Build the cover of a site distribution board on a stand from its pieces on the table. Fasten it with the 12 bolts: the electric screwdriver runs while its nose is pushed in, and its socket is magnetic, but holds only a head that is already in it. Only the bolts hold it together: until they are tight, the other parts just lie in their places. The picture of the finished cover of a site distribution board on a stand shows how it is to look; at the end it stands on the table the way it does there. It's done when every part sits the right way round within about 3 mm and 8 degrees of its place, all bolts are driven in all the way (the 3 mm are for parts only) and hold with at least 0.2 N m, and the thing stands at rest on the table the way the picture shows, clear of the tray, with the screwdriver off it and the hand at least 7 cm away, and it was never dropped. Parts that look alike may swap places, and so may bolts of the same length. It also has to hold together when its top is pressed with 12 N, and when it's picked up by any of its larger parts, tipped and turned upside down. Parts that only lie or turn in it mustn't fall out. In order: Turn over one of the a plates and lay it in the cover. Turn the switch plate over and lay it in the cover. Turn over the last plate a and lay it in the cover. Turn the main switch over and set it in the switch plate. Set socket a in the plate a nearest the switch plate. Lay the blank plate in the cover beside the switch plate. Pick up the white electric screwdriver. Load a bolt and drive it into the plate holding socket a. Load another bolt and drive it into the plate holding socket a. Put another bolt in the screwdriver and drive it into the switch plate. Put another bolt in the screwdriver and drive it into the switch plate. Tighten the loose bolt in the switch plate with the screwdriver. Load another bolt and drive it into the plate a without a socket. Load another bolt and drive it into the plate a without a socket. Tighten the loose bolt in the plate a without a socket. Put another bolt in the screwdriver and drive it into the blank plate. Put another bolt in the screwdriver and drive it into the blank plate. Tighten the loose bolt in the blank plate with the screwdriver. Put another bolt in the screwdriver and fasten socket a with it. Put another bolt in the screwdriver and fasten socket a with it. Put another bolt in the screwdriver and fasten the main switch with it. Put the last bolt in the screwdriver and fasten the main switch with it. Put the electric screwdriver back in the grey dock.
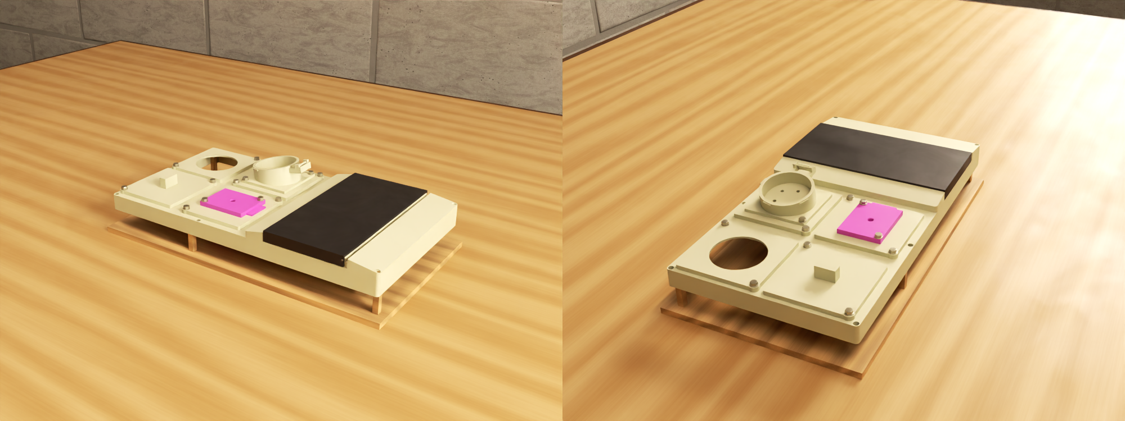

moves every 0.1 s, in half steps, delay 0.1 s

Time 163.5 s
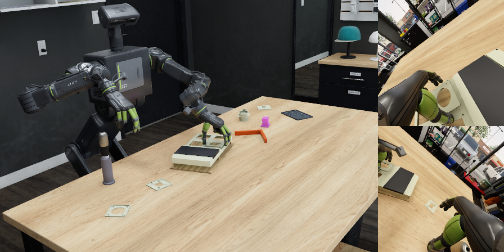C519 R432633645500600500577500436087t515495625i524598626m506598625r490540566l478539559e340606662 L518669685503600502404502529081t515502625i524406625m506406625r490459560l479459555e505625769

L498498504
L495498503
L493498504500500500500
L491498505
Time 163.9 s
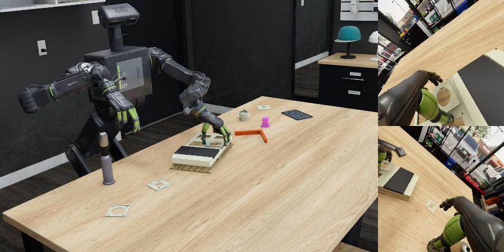C519 R432633645500600500577500436087t515495625i524598626m506598625r490540566l478539559e340606662 L517670686503600502404502529081t515502625i524405625m506406625r490459560l479459555e504625769

L493500504
L494498506
L491492505t500504500i500497500m500497500r500501502l500501501
L494484506t501505500r500501504l500501503
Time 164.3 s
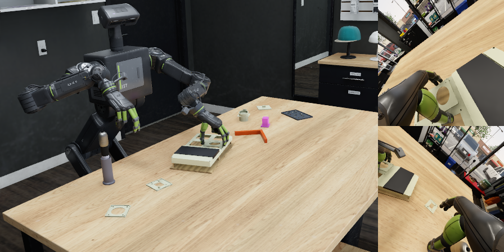C519 R432633645500600500577500436087t515495625i524598626m506598625r490540566l478539559e340606662 L515669686503600502404502529082t515502625i524405625m506405625r490459560l479459555e504625769

L498474504t500502500r500501504l500501504
L500458504501500502500t500499500m501499500r500500503
L500448504i500501500m501500500r500500502
L502452503
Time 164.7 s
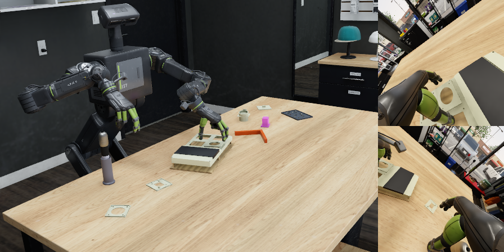C519 R432633645500600500577500436087t515495625i524598626m506598625r490540566l478539559e340606662 L515661687502600502404501529087t515504625i524402625m506402625r490460565l479461559e506622768

L501464502
Ll500500501
L498492501
hold
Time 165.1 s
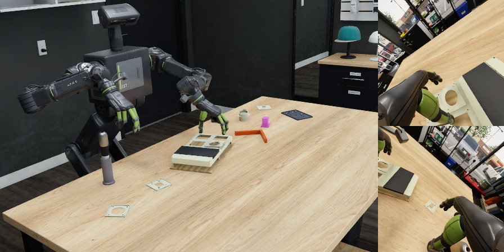C519 R432633645500600500577500436087t515495625i524598626m506598625r490540566l478539559e340606662 L515657687502600502404501529086t515504625i524403625m507402625r490460566l479461559e506620768

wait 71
Lt500499500i499501501
Lt501486499i497508502m499511499
Lt503464487i493528503m498531489
Lt505457468i494537501m499547467
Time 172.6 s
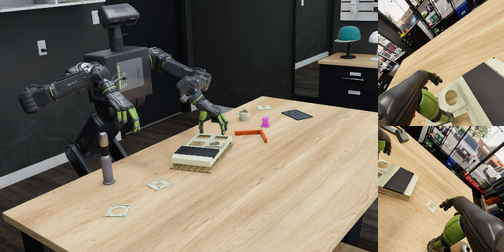C519 R432633645500600500577500436087t515495625i524598626m506598625r490540566l478539559e340606662 L515657686502600502404501529071t516495625i522408627m506410624r490460566l479461560e506620768

Lt504469459i497534498m500540455l499501500
Lt503487471i500524496m502521464
Lt501498485m501506482
Lt501499494i500507498m500501494
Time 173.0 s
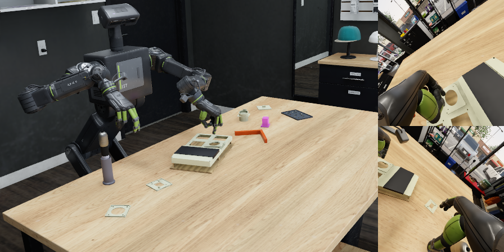C519 R432633645500600500577500436087t515495625i524598626m506598625r490540566l478539559e340606662 L515657686502600502404501529000t521456584i517450625m506456577r490460566l478461560e506620768

Li500502499
Lm500500499
L500504504
L499512506i500502500
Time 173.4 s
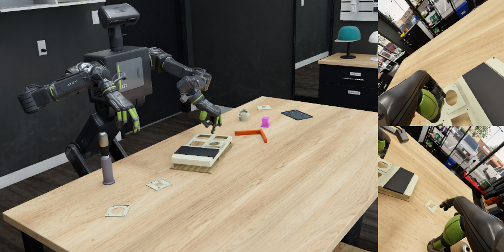C519 R432633645500600500577500436087t515495625i524598626m506598625r490540566l478539559e340606662 L515657687502600502404501529000t521455580i517452624m506457575r490460566l478461560e506620768

L497524507
L494532506e499512506
L494534506i500499500
L499528506i500498501
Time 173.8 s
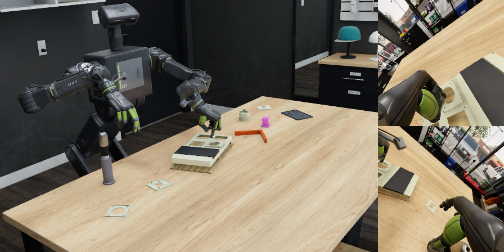C519 R432633645500600500577500436087t515495625i524598626m506598625r490540566l478539559e340606662 L514663687502600502404501529000t521455580i518454624m506457575r490460566l478461560e506622769

L500522504
L501518502i500500501
L498516501
L497514502
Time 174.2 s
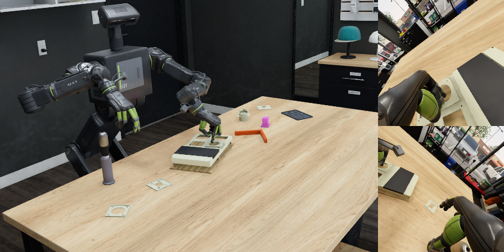C519 R432633645500600500577500436087t515495625i524598626m506598625r490540566l478539559e340606662 L514669687502600502404501529000t521455580i518453624m506457575r490460566l478461560e505626769

L495508503
L493502504
L493498504
L493498504
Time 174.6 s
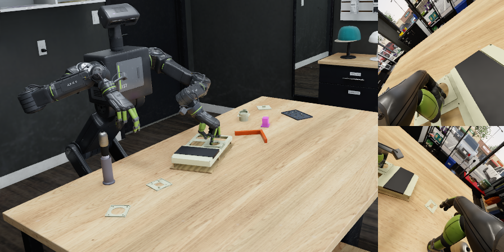C519 R432633645500600500577500436087t515495625i524598626m506598625r490540566l478539559e340606662 L513670688502600502404501529000t521456580i518453624m506457575r490460566l478461560e505626769

hold
L496498505
hold
Li500499500
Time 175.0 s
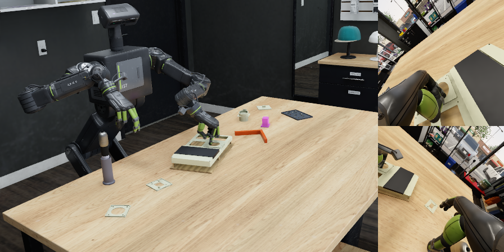C519 R432633645500600500577500436087t515495625i524598626m506598625r490540566l478539559e340606662 L512670688502600502404501529000t521456580i518452624m506457575r490460566l478461560e505627770

hold
Li499499500
L501498502i499498501
L503498501i499499500
L504490502
L504476502
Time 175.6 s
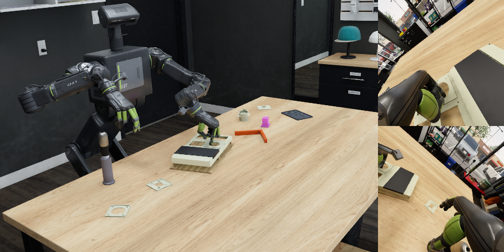C519 R432633645500600500577500436087t515495625i524598626m506598625r490540566l478539559e340606662 L512670688502600502404501529000t521455580i517452625m506457575r490460566l478461560e504627770

L504462502i500501500
L502454503i500502499
L502454503i500501500
L502460503
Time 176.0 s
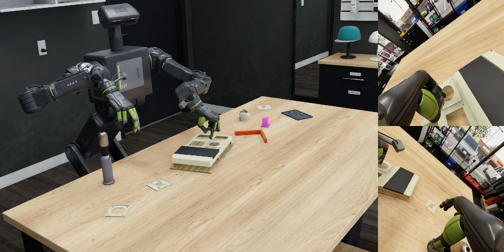C519 R432633645500600500577500436087t515495625i524598626m506598625r490540566l478539559e340606662 L513661688502600502404501529000t521455580i517453624m506457575r490460566l478461560e506623769

L500472504e505482497
hold
hold
hold
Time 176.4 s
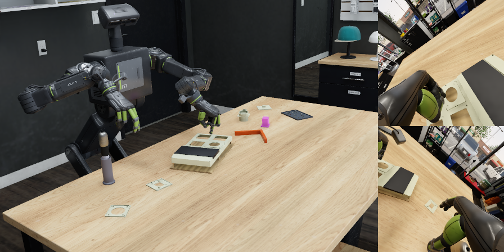C519 R432633645500600500577500436087t515495625i524598626m506598625r490540566l478539559e340606662 L513658688502600502404501529000t521455580i517452625m506457575r490460566l478461560e507621769

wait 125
Lt499500505i499494502m500500502
Lt498506525i500478504m499497517
Lt496527541i501460503m499482538
Lt495551536i503451499m500449546l501500500
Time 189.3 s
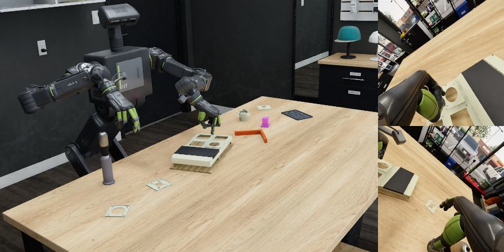C519 R432633645500600500577500436087t515495625i524598626m506598625r490540566l478539559e340606662 L513658688502600502404501529003t519462606i517434629m505454594r490460566l478461560e507621769

Lt496547518i505466497m501447532
Lt498530502i505478496m501462511
Lt499513498i504489497m501480500
hold
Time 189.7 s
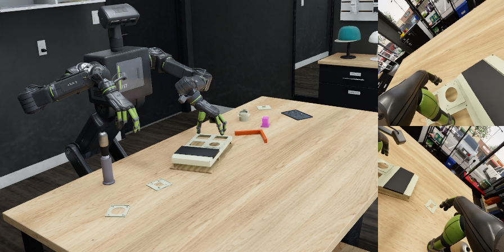C519 R432633645500600500577500436087t515495625i524598626m506598625r490540566l478539559e340606662 L513658688502600502404501529092t515508624i522400626m506402626r490460566l479461560e507621769

hold
hold
hold
R503500501
R507506496500502500500
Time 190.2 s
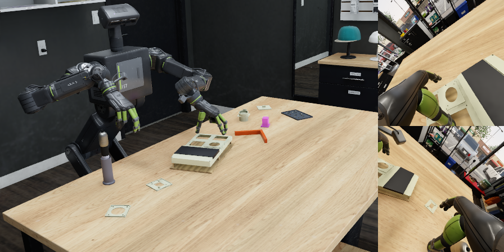C519 R432633645500600500577500436087t515495625i524598626m506598625r490540566l478539559e340606662 L513658688502600502404501529096t515512623i523395625m506394625r490460566l479461560e507621769

R514518489500504500500t500501500m500499500
R527532479499506498500t500506501i500498500m500497500r500500499l501500499
R538544470499506498500t500510502i500496501m500495500r500500497l501500497
R546554460498508501500t500511501i500495501m500494500
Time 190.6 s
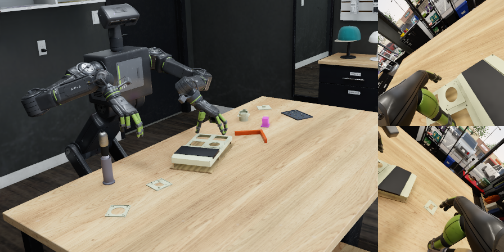C519 R438640640500600500574500433080t515501626i524596626m506595625r490540565l479539558e345611660 L513658688502600502404501529096t515512623i523395625m506394625r490460566l479461560e507621769

R550560455497508499500r500500497l500500497
R552562454497510499500m500498500r500500497l500500498
R553562456497510499500t500490498i500504499m500505500r500500502l500500502
R557562458497510499500m500506500r500500502l500500504
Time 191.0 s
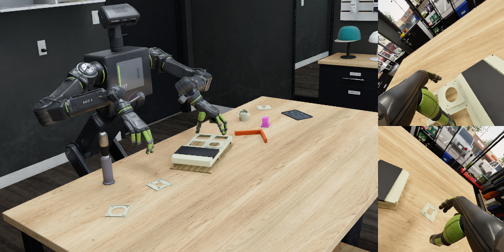C519 R449654630500600500570500428071t515506626i524593627m506592625r490540562l479539556e357620658 L513658688502600502404501529096t515512623i523395625m506394625r490460566l479461560e507621769

R552558459497508499500
R544548461496508498500r500500502
R532534468
R520524479497504499500
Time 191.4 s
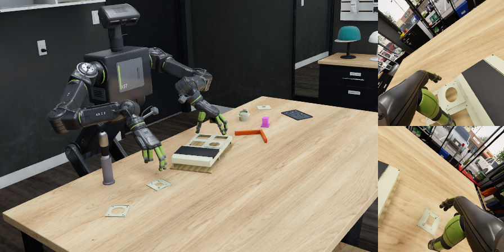C519 R459665621500600499566499425084t515498624i524597626m506597625r490540565l479540560e368627658 L513658688502600502404501529096t515512623i523395625m506394625r490460566l479461560e507621769

R512512488
R505504497
hold
hold
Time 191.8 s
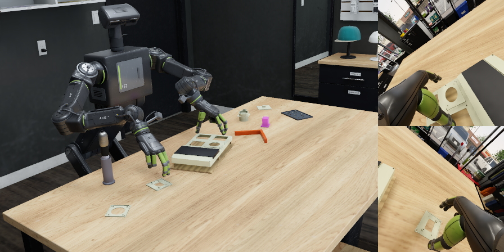C519 R460668619500600498565498424084t515497624i524597626m506597625r490540566l479540560e370628658 L513658688502600502404501529096t515512623i523395625m506394625r490460566l479461560e507621769

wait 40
R500500500500502500500
R500506500
R502514499502500499500t500503500i500497500m500496500
R503526501
